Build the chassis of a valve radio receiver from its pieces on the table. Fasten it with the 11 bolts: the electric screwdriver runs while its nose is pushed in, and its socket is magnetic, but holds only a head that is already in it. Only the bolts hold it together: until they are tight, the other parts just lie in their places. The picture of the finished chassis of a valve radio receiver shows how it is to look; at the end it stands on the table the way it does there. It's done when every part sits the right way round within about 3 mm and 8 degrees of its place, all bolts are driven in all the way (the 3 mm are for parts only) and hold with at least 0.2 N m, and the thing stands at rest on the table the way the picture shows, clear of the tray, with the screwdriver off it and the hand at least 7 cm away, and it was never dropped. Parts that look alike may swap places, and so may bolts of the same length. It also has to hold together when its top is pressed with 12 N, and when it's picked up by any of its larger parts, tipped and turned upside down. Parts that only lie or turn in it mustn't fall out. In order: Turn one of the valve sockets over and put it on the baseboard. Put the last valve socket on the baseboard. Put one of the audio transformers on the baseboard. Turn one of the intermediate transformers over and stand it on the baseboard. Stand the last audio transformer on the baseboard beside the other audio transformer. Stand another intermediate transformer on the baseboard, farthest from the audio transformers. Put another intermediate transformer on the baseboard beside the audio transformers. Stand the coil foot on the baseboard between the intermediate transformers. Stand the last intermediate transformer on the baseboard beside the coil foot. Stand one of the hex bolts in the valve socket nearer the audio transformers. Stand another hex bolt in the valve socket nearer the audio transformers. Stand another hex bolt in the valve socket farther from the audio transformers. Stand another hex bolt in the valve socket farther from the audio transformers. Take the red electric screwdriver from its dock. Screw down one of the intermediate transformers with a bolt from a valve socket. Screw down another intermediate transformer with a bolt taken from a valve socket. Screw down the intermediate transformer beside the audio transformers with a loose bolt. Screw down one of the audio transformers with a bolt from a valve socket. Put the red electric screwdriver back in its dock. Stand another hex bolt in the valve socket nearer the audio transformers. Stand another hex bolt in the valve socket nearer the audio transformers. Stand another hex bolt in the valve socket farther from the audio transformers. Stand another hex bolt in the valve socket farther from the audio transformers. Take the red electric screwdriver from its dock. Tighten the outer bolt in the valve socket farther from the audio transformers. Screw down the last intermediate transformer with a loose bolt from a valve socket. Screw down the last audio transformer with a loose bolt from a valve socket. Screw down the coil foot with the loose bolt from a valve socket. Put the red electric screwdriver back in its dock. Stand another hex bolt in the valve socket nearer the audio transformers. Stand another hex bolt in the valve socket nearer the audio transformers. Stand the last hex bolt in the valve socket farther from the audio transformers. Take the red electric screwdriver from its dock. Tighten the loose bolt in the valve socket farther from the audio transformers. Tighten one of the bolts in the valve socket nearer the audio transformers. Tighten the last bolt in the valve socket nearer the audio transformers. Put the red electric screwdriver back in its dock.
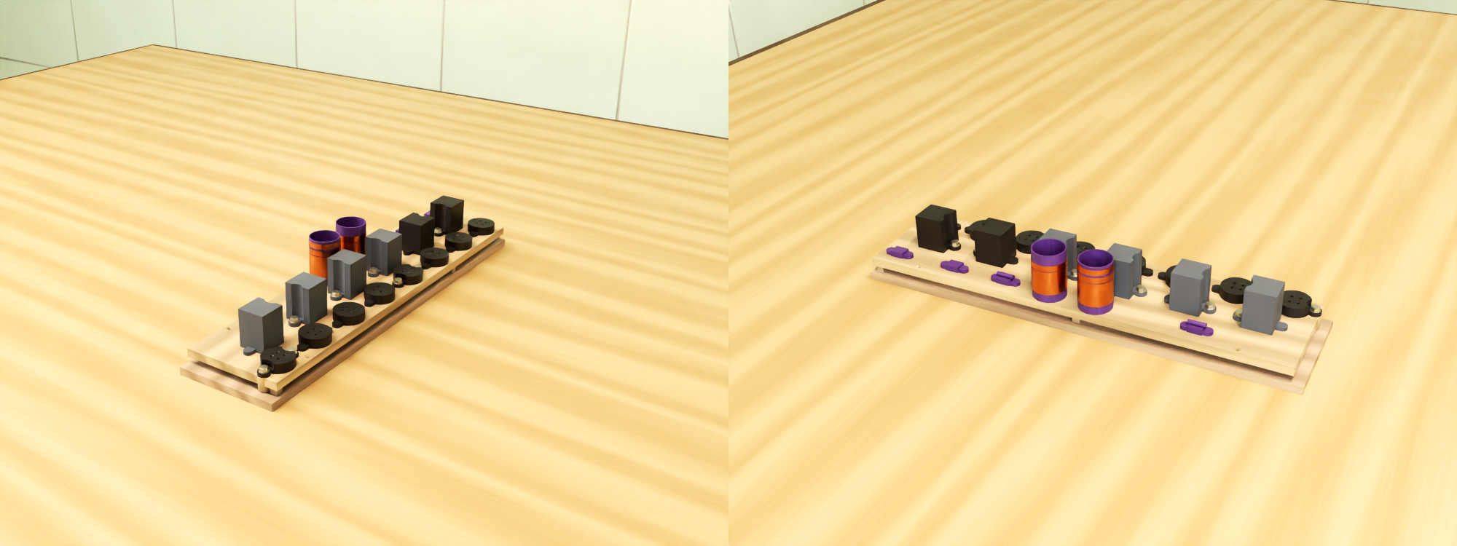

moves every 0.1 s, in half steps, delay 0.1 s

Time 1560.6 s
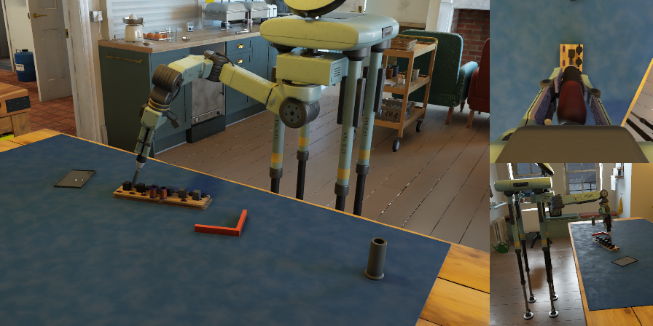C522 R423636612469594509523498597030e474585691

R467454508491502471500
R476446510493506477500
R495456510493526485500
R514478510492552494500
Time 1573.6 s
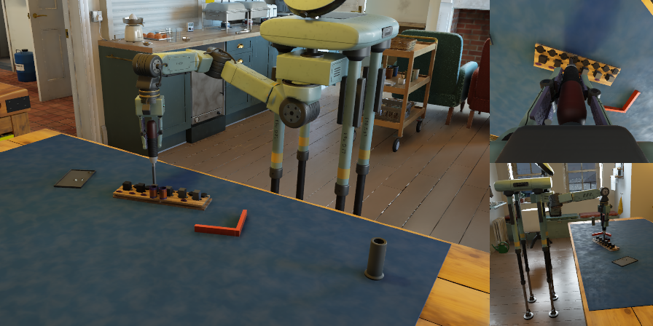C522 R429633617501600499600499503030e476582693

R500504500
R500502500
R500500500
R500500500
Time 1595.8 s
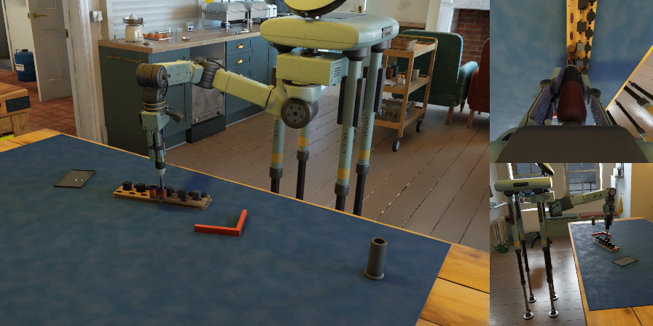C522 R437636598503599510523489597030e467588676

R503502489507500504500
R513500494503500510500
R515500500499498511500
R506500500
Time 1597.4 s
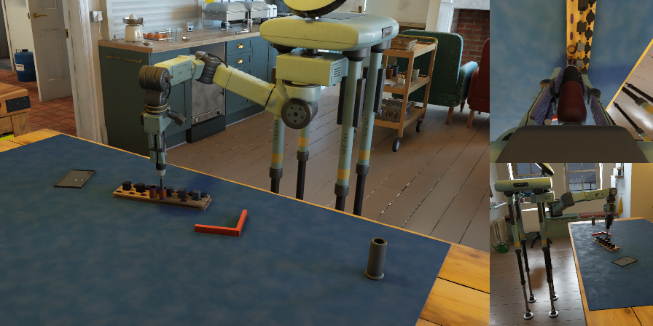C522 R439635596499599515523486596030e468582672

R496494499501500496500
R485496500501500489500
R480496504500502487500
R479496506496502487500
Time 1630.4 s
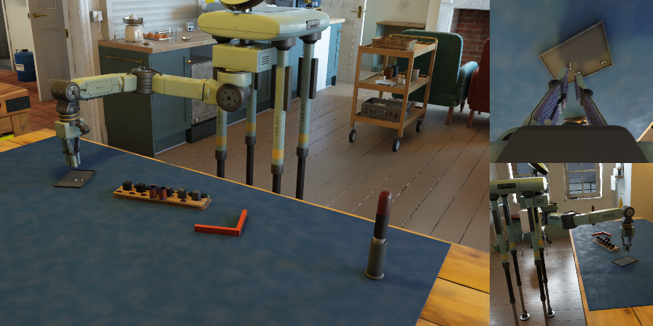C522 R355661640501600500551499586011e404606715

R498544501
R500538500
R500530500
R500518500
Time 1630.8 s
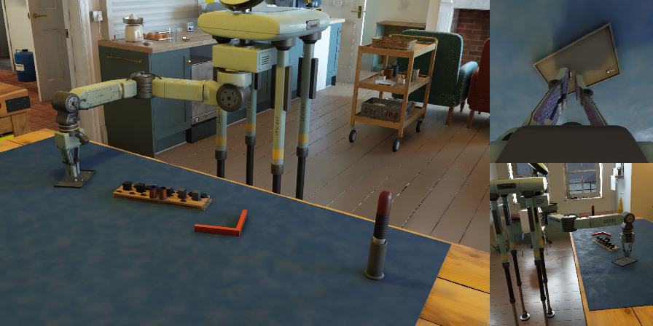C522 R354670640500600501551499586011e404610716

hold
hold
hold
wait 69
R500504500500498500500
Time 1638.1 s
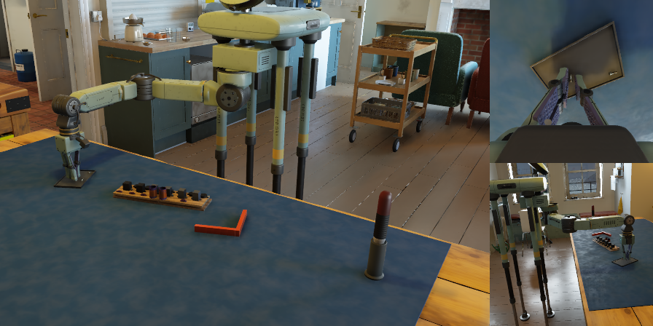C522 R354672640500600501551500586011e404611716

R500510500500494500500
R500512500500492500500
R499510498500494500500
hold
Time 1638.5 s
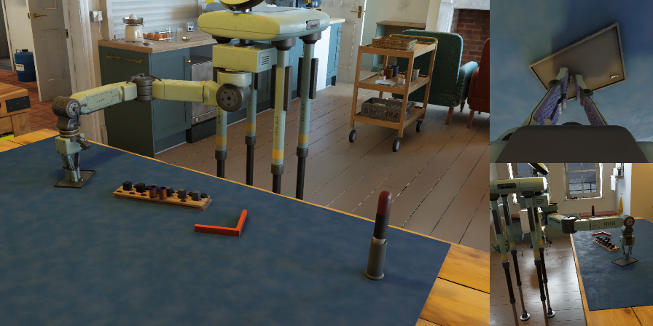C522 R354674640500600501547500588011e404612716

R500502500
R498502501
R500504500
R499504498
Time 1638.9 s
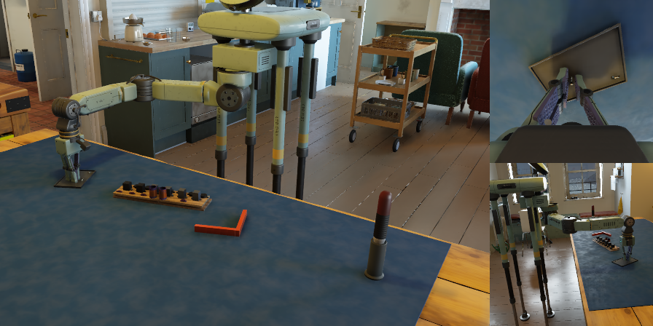C522 R354675640500600501547500588011e404613715

hold
hold
R500502500500498500495
hold
R500502500500500500500
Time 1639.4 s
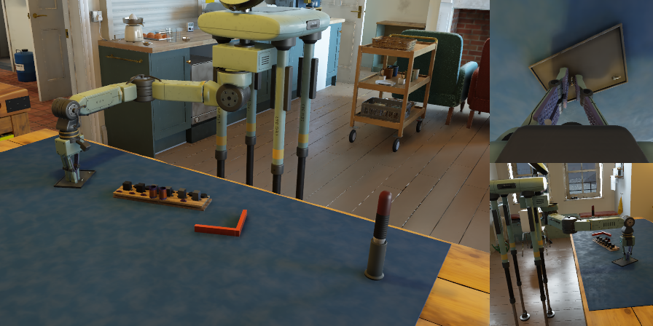C522 R354675640500600500546500589010e403613715

R500502500
hold
R500502500500500500497
hold
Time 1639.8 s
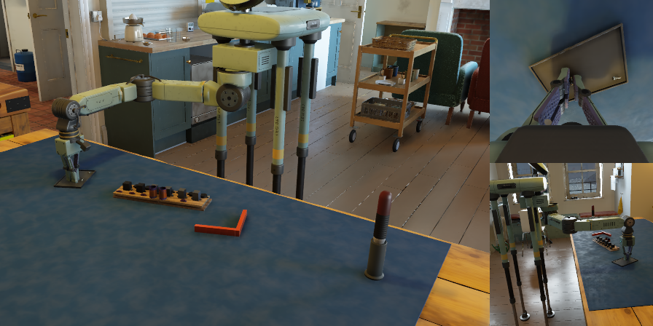C522 R354675640500600500546500589006e403613715

hold
hold
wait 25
R500496500
R501482502
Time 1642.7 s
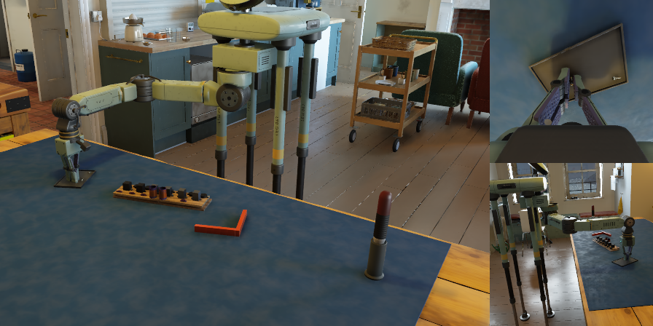C522 R354675640500600500546500589006e403613715

R504458501500502500500
R508432498500506500500
R523430485500516500500
R554456465500532500500
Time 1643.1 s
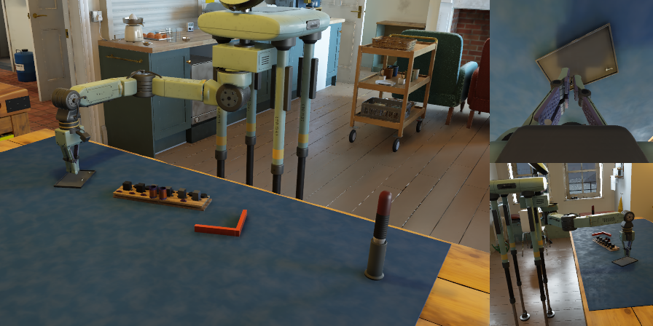C522 R355664639500600500549500587006e404609716

R578486449500544500500e499496490
R586498446500548500500
R586500446499550498500
R586498446499550498500
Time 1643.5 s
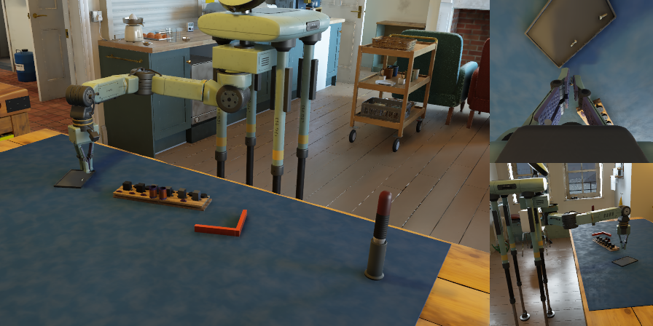C522 R374661627499600500578501563006e403605713

R588500446499550498500
R590502445500550500500
R592500447500550500500
R591496447499550498500e497498455
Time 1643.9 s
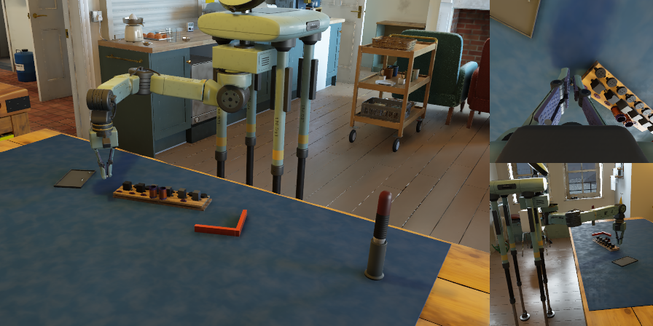C522 R392661617499600500594501534006e403604707

R592496445499550498500
R595500442499550498500
R591502441500550500500
R589500443500552500500
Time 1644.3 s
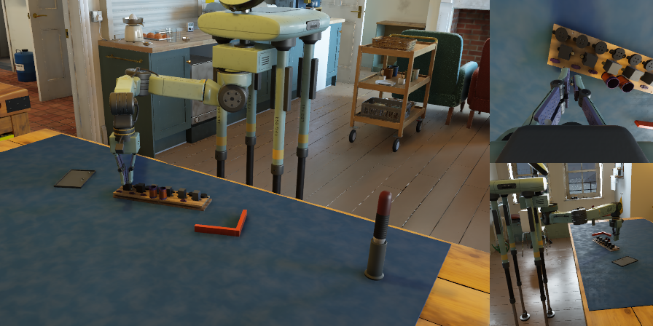C522 R412660605499600500600501497006e403602696

R589498443498550501500
R590498445498550499500
R590498445499550498500
R588500446500550500500e520496423
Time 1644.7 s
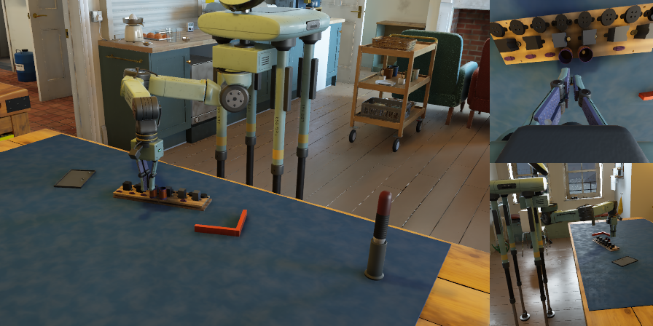C522 R432660592499600500592501460006e405599681

R587500444500552500500
R584502447500552500500
R584502447498550501500
R585502449498550499500
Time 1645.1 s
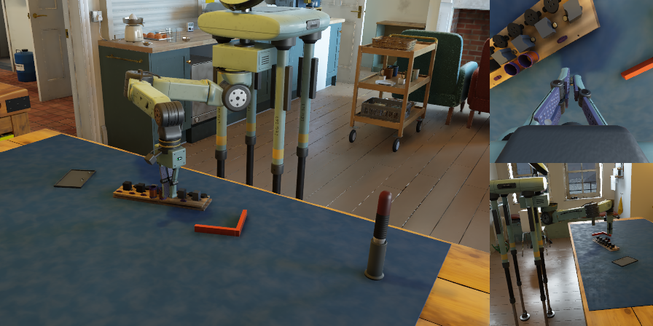C522 R450660580499600501570501429006e410598663

R587500450498550499500
R586496446500550500500
R591494441500550500500
R593500440498550501500
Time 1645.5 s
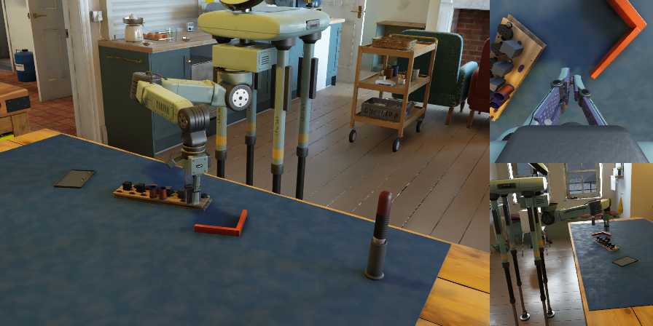C522 R469660569499600501539501408006e420596647

R593502442498550501500
R587500444498548501500
R586500446498548499500
R571504457498540499500
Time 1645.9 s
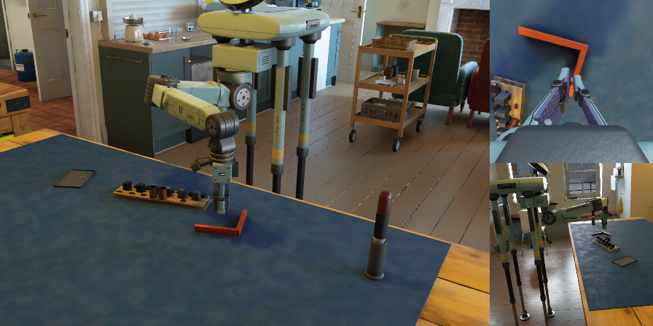C522 R490660556499600501502501400006e435595631

R551514470498530501500e544516466
R531528484500516500500
R515540493499506498500
R506540500498502499500
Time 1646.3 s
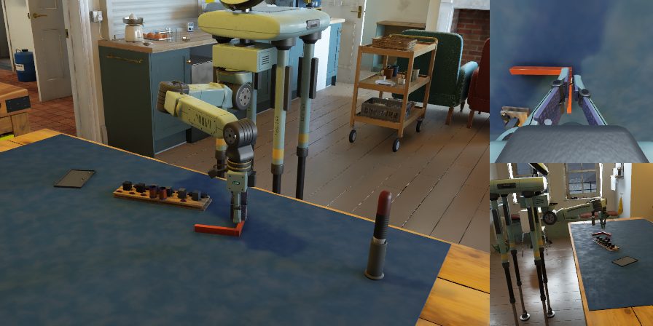C522 R500664551499600501484501401006e446598623

R501528504
R501512502
R500502500500500500500
R500500500
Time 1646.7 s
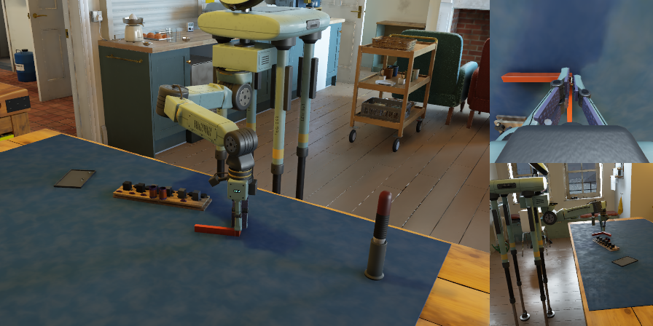C522 R500669551500600500483500401006e445601622

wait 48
R500502500
R500504500
R499506502
hold
R500502500
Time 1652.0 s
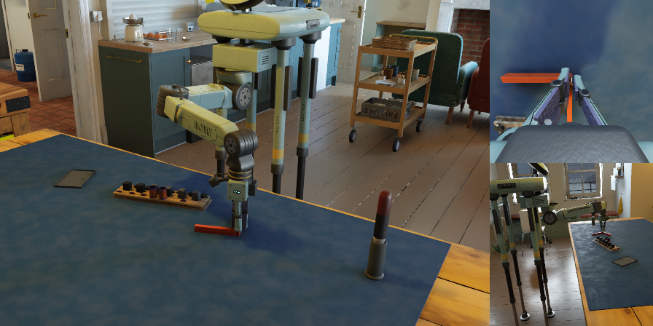C522 R500670551500600500483500401006e445601622

R500502500
hold
R498502501
hold
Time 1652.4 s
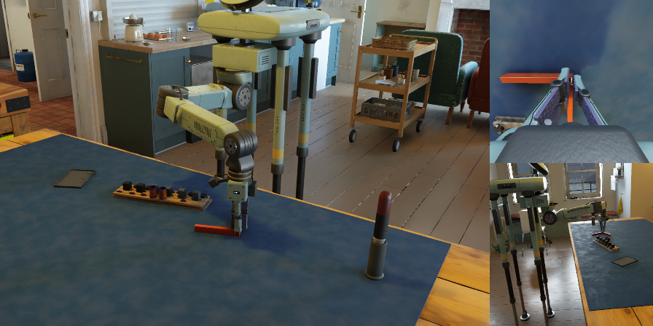C522 R500671551500600500483500401006e445601622

R500502500
R500504500
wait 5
R500504500500500500503
R500502500
R501496502500500500507
R501484502500496500500
R498476501500486500500
R497484497500462500500
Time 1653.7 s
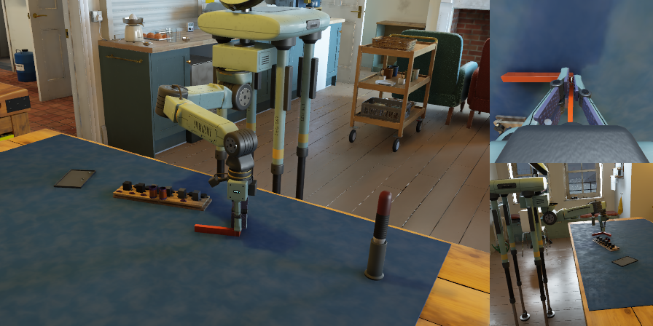C522 R500669551500600500486500401014e445600623

R498498494500440500500
R500502494500424500500
R500500494500416500500
R500500494500412500500
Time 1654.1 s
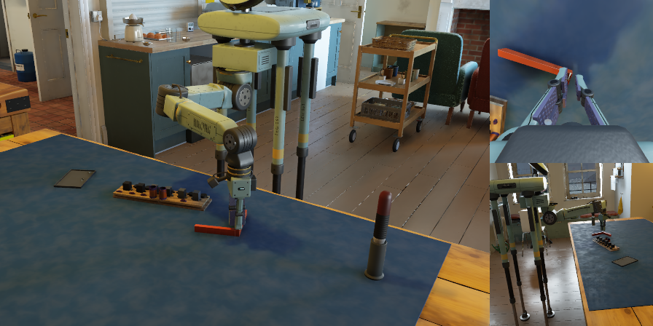C522 R499667550500600500533500406013e445601622

R501500496500412500500
R501500496500410500500
R501500496500410500500
R501500498500410500500
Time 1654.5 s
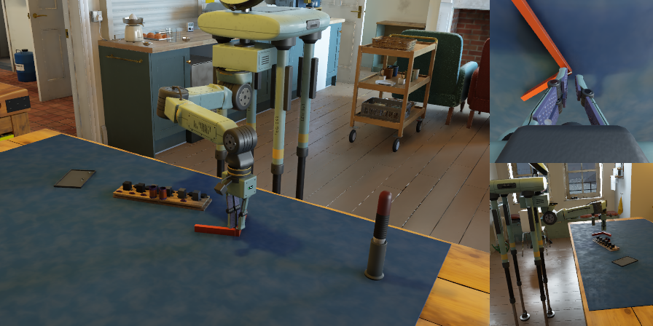C522 R499667549500600500579500439013e446602622

R504498499500412500500
R504498499500412500500
R504500501500410500500
R502500501500410500500
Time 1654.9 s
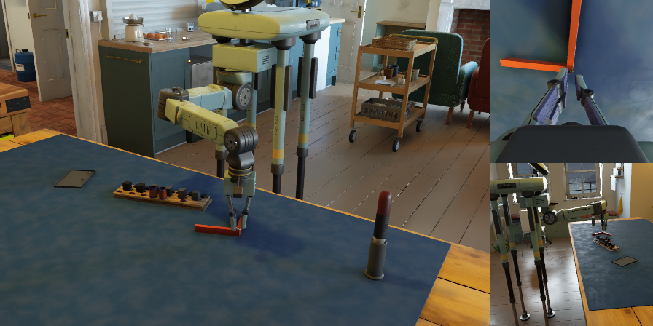C522 R500667549500600500600500502013e446603621

R501500504500410500500
R502500506500410500500
R502500506500412500500
R500498506500412500500
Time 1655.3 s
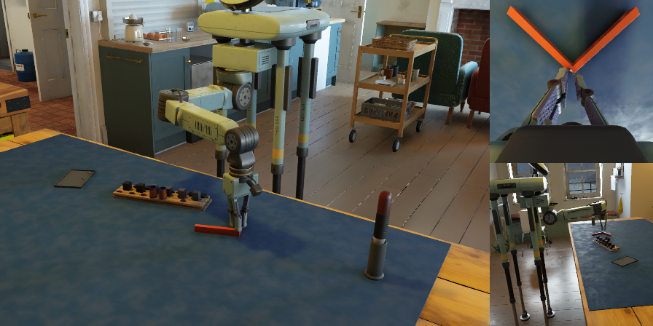C522 R501667550500600500576500565013e446604622

R500500506499418496500
R497500505496432489500
R495500504494452475500
R492502502491476457500
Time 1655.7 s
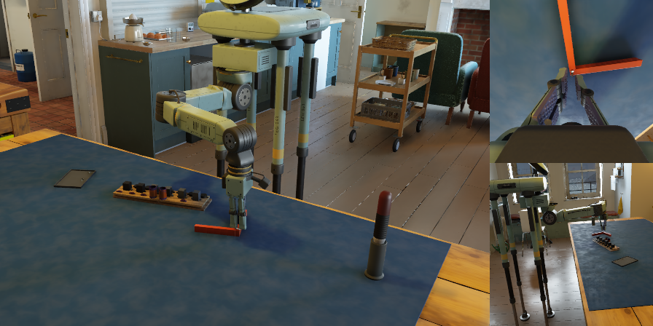C522 R501667551504600499526500596013e443606623

R490506503489494443500e430582557
R490506503490500438500
R490504501490502438500
R490506501491502436500
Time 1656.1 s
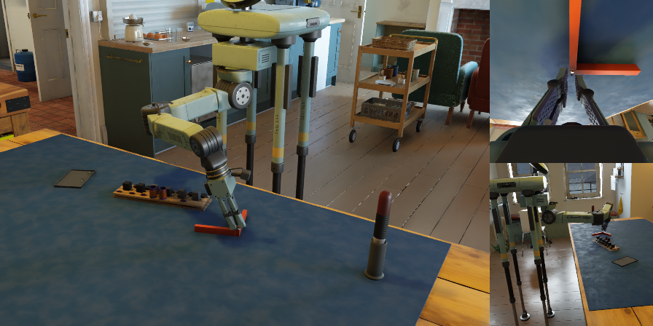C522 R499668552541591493516500599013e430621634

R488506502491500438500
R490508503490500440500
R492508502492500446500
R494508502493500458500
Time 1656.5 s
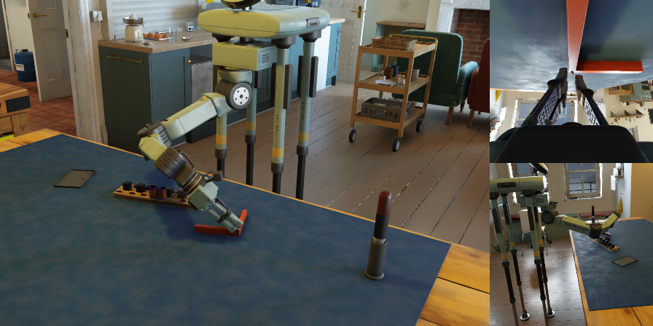C522 R496669552577563487516500599013e426643646

R496506499496500474500
R500502500498500488500
R500500500
hold
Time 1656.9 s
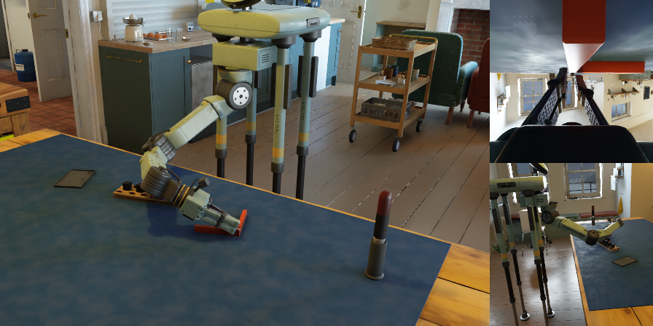C522 R496670552589544486516500599013e429653650

hold
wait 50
R502502499
R502506499
R502506499
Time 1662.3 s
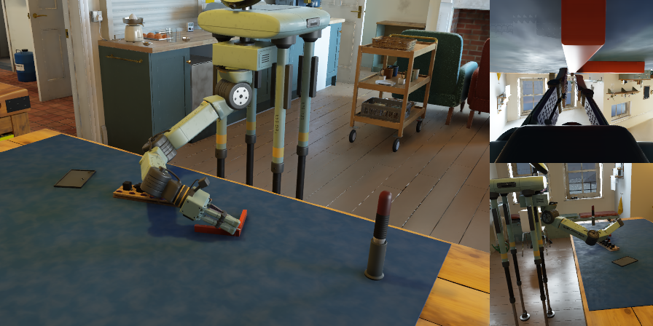C522 R495670552589544486516500599013e429653650

hold
R500500500500500500493
hold
hold
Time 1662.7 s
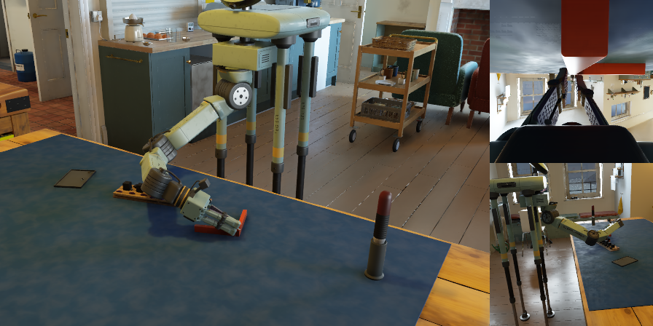C522 R496671552589544486516500599007e429653650

hold
hold
R501500502500500500497
hold
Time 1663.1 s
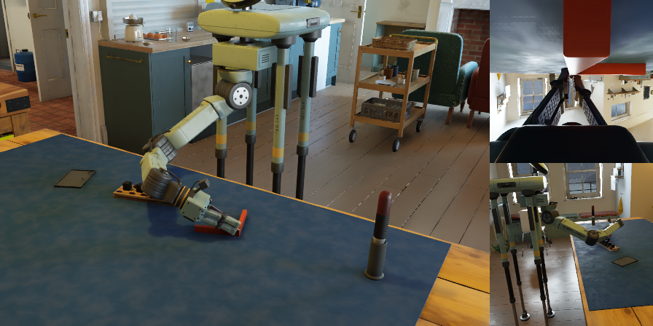C522 R496671552589544485516500599006e429653650

hold
hold
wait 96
R501488502
R499470504
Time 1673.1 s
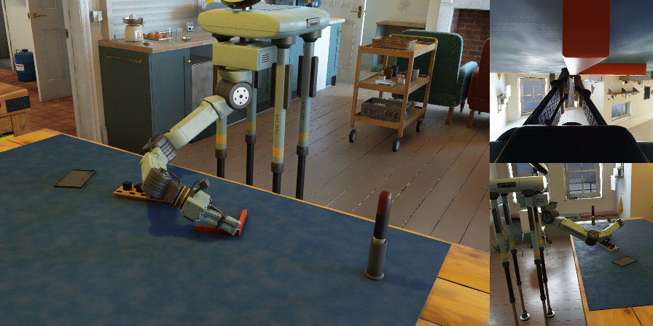C522 R496671552589544485516500599006e429653650

R498444507504502501500
R495424510511504501500
R481436518528516504500
R466468533550528508500
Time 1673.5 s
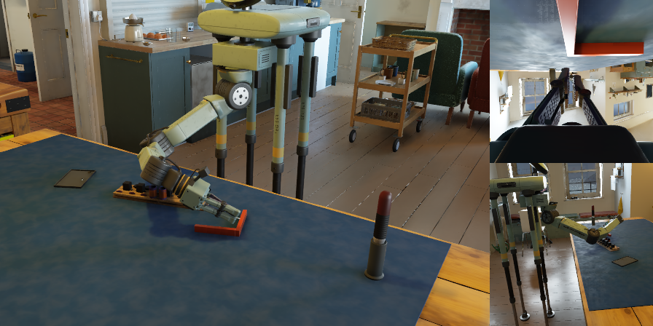C522 R495660553588545485518497598006e426648650

R458490542561536509500
R457498543566540509500
R457504543566542509500
R456504541562544510500
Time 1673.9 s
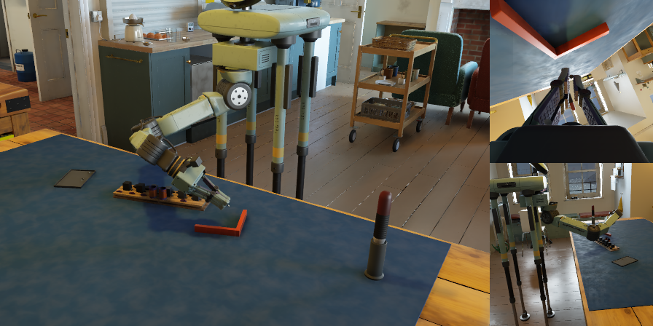C522 R487656561581557485543460581006e417638657

R455502539559546509500
R458500540557550510500
R458500542554552511500
R458498546554554511500
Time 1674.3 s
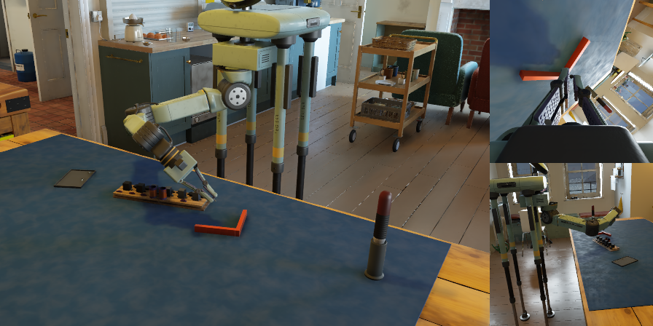C522 R477656570571569486568437536006e410627665

R456498547554556511500
R457498543549558510500
R455500543547560511500
R455500545545560511500
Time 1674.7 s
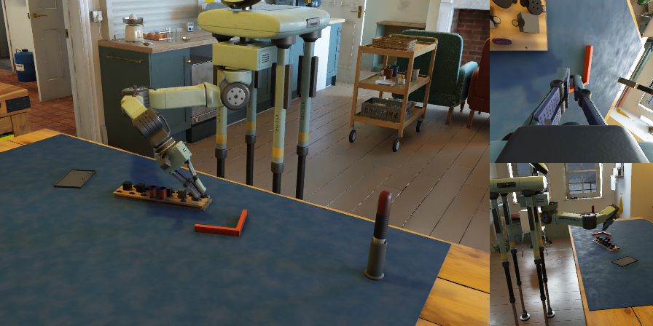C522 R468656580559579486577439480006e405613675

R455500543541562511500
R456502541539566511500
R457500543537566512500
R455500543535568512500
